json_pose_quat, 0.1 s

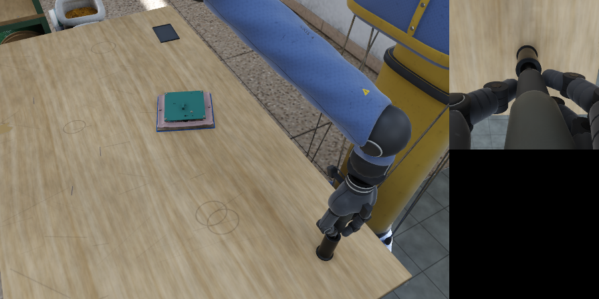R 449 247 919, 0 2 -100, -99 10 0, 14, tips 0 -16 176, 15 29 178, -15 13 176. Base. Camera 912 481 1696, -33 -57 -75, -87 49 1
{"arm": {"position": [0.449, 0.247, 0.919], "rotation": [0.005, -0.671, 0.742, 0.006], "gripper": 0.014, "thumb": [0.000, -0.016, 0.176], "index": [0.015, 0.029, 0.178], "middle": [-0.015, 0.013, 0.176]}, "base": [0.000, 0.000, 0.000]}

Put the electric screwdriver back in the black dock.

{"arm": {"rotation": [0.006, -0.670, 0.742, 0.007], "gripper": 0.000, "thumb": [0.000, 0.003, 0.167], "index": [0.015, 0.013, 0.174], "middle": [-0.015, 0.000, 0.170]}}
